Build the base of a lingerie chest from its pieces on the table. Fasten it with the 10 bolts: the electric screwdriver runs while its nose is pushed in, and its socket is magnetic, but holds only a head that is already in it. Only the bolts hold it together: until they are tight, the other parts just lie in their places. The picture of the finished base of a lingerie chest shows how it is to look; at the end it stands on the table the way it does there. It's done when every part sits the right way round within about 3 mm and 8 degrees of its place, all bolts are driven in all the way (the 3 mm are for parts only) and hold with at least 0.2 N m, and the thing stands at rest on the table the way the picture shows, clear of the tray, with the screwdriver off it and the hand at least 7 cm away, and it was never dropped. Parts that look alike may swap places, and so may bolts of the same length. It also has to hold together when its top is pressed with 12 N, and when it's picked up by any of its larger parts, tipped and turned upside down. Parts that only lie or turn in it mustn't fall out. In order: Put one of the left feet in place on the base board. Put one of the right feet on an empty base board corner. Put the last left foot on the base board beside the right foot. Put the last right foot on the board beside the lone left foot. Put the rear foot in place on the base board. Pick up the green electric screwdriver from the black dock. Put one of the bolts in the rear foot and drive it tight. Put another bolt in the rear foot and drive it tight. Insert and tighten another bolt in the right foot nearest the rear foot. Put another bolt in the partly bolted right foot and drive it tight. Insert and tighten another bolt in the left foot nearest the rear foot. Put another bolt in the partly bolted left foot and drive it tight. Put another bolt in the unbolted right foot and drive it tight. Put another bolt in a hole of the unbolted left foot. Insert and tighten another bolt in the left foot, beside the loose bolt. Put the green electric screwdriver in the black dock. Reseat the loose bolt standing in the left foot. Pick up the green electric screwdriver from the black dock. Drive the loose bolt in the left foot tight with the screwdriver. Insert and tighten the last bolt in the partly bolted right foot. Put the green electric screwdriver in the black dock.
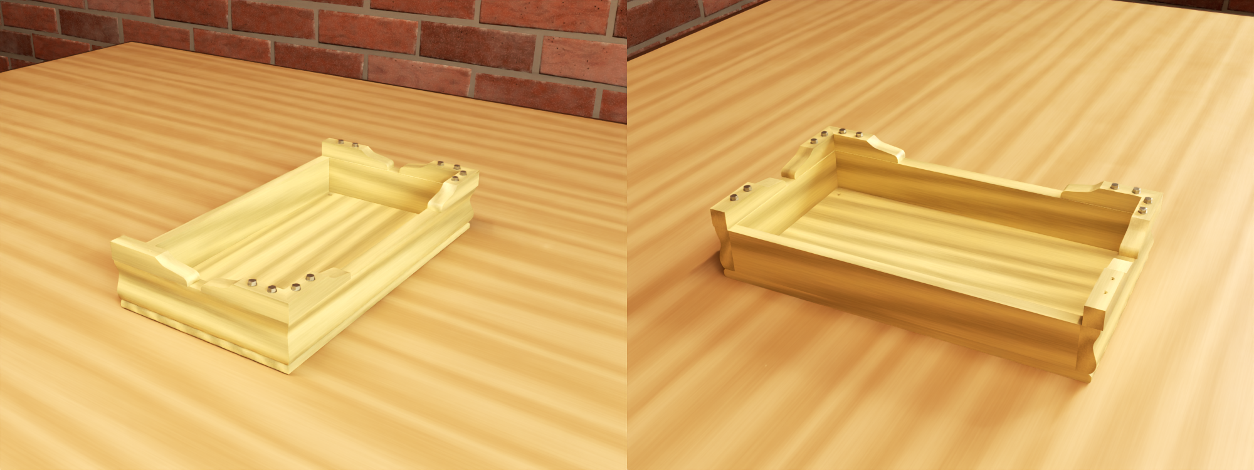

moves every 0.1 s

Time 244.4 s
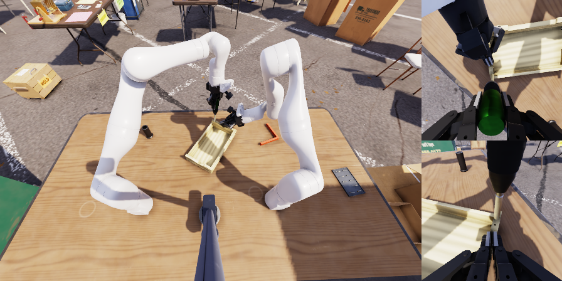C557 R518685399424561522527500596003e553565363 L507653405500600499438500422032e443567359

hold
hold
hold
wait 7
L500504500
L500501499
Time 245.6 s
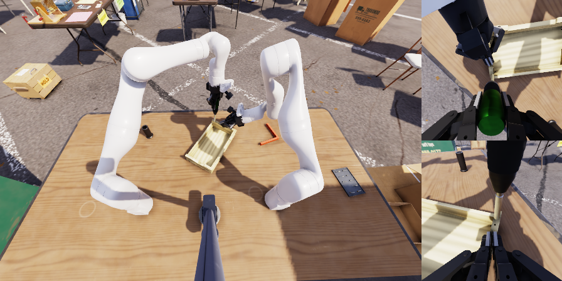C557 R518685399424561522527500596003e553565363 L507653405500600499438500422032e443567359

L500498499
L500496499
L500494500
L500490500
R500501499 L500486500
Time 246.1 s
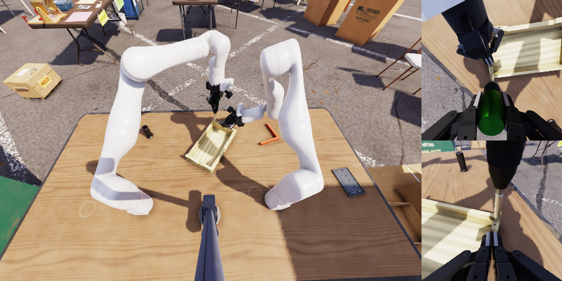C557 R518685399424561522527500596003e553565363 L506651405501600499438500422032e443566359

R500498499 L501488500
R501495499 L500489500
R502492500 L499483500
R504488499 L495477499
R507483497500500500507 L488473497
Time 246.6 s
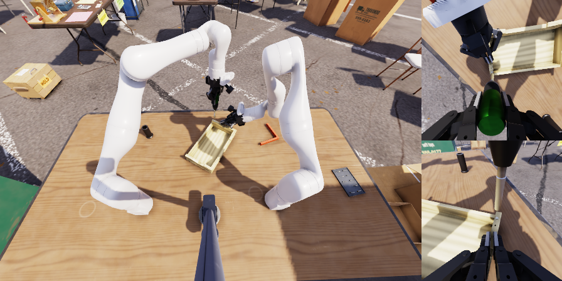C557 R518683398424561521527500596005e554562360 L506643404500600499438500422032e444564357

R515481494501499499500 L474479494
R525483489502497499500 L458490490
R534487485506494498500 L450500486
R539492482510490497500 L449501485
R539497481513487496500 L451499485
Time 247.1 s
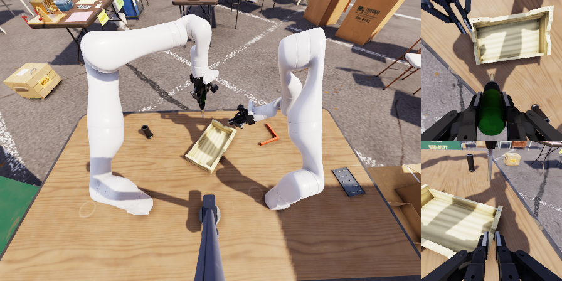C557 R532675392424562521519491598012e564555356 L485638399501600500438500422032e425552349

R537499482514485495500e535495500 L452501486
R534501482515484495500e543493497 L455501487
R534502483516483495500e547494495 L461500488
R535503482516483495500e547496494 L466500491
R536504482516483495500e548496491 L472501492
